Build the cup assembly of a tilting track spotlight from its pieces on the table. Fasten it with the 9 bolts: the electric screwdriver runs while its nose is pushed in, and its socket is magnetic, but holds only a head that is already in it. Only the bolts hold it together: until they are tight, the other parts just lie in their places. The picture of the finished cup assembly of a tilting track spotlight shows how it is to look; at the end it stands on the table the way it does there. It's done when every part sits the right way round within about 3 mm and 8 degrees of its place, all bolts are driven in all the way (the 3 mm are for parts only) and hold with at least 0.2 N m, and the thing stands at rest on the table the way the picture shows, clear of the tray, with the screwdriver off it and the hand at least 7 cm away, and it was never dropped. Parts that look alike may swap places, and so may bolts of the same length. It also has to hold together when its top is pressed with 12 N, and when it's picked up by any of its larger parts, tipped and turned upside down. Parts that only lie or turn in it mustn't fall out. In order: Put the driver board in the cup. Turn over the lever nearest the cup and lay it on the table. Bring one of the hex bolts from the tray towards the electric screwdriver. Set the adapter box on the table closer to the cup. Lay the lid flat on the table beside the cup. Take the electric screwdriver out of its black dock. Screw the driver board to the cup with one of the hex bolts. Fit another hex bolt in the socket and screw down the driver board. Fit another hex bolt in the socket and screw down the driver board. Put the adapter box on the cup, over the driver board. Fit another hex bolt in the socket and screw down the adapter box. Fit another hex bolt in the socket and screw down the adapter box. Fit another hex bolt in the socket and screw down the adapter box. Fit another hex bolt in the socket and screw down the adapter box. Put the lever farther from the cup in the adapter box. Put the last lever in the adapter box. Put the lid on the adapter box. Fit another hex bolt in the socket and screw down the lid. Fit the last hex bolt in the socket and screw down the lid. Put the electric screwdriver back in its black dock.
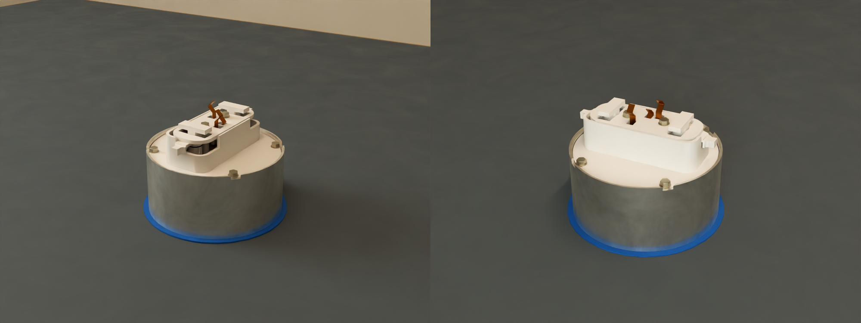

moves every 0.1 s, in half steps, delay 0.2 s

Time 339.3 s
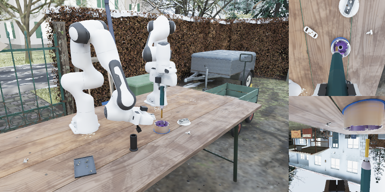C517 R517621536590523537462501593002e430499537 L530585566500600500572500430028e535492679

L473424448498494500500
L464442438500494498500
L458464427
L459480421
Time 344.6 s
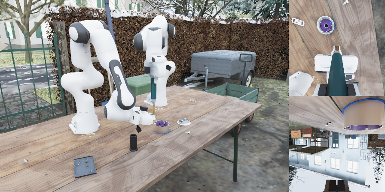C517 R517620537590523536462501593002e430499538 L516569537500600499542499409028e532499655

hold
R500498500
hold
hold
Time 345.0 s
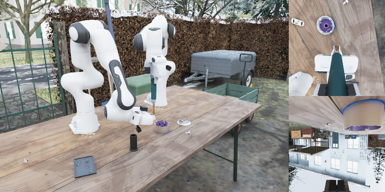C517 R517621537590523536462501593002e430499538 L516569537500600499541499409028e532499655

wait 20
L500500502
L502498502
hold
L502498500
L502498502
L500496500
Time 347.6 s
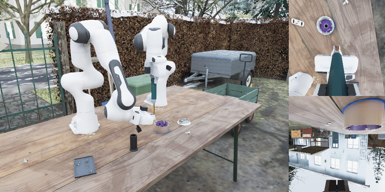C517 R517620537590523537462501593002e430499538 L517570537500600498541499409028e532499656

hold
L498498498
L500500498
hold
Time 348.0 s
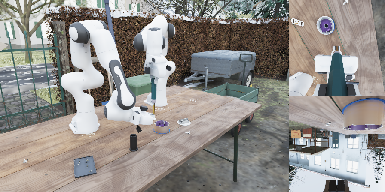C517 R517620537590523536462501593002e430499538 L517570537500600499541499409028e532499655

hold
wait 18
R500500500500500500515
R500500500500500500508
hold
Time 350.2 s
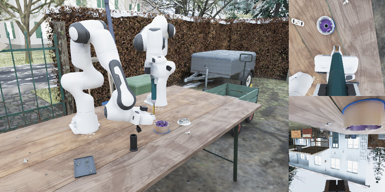C517 R517620537590523536462501593002e430499538 L517570537500600499541499409028e532499655

hold
hold
L500496500
R496500498 L502494502
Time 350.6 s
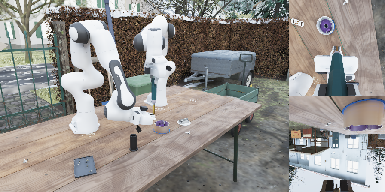C517 R517620537590523536462501593009e430499538 L517570537500600499541499409028e532499655

R490498495 L505496508
R489492487500500504500 L517504517
R489484477500500508500 L528516526
R496476464499502516500 L544530535
R505470454498504528500 L553544543
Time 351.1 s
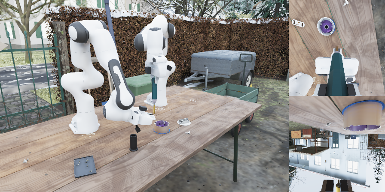C517 R515619535590525537462500593009e428497541 L519571539500600499541499409028e533498658

R515462447498504538500 L561554550
R522460443495506546500 L557558552502500500500
R520462443495510550500 L549560545
R513468447493512552500 L540562537
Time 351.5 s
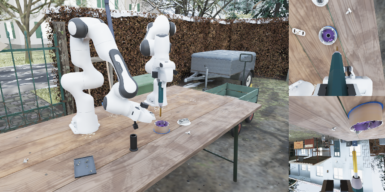C517 R516613524583544534466492594009e424494553 L531581549500600498541499409028e535495665

R501478452491512552500 L528558526
R488488459491512552500 L515548513
R476496464491514552500 L506536502
R466504468489516549500 L502526500
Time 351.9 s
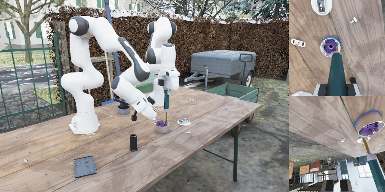C517 R518607513563573526478485596009e422493559 L538594556500600499541499409028e536495665

R456512473487516549500 L500514500
R443522478485516549500
R433528484485516545500
R428534492485516543500
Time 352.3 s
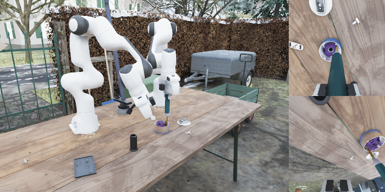C517 R509608507534593514495487599009e422492562 L539599556500600499541499409028e536496663

R432532496488514537500
R442528498490510529500
R460520500493506520500
R482508501
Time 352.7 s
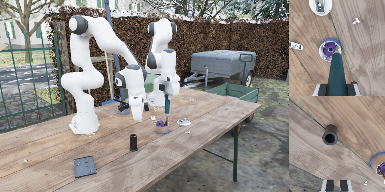C517 R495615505506600503509497600009e421492564 L539599556500600499541499409028e536496663

hold
hold
hold
hold
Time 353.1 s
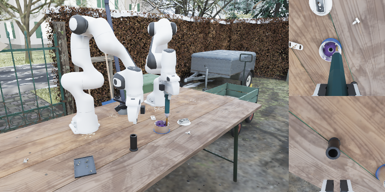C517 R491616505500600500510500599009e421492564 L538599556500600499541499409028e536496663

hold
hold
hold
hold
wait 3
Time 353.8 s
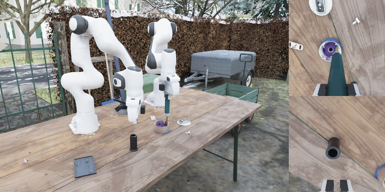C517 R491616505500600500510500599009e421492564 L538599556500600499541499409028e536496663

hold
hold
hold
hold
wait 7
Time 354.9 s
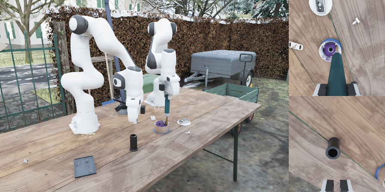C517 R491616505500600500510500599009e421492564 L538599556500600499541499409028e536496663

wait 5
L500500500
L500502500
L500504502
L500502500
L500502500
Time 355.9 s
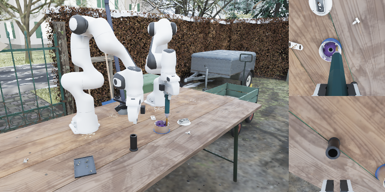C517 R491616505500600500510500599009e422492564 L538600556500600499541499409028e536496663

L500502498
L500502498
L500502500
L500502500
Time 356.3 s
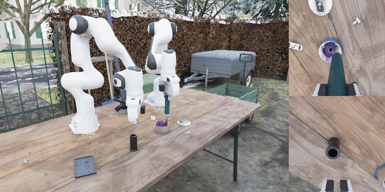C517 R491616505500600500510500599009e422492564 L538600556500600499541500409028e537496662

L500502500
hold
hold
hold
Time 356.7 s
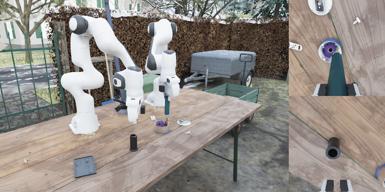C517 R491616505500600500510500599009e422492564 L538601556500600499541500409028e537496662

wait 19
L500500500
L500502502
L500504502
L498504500
L498508498
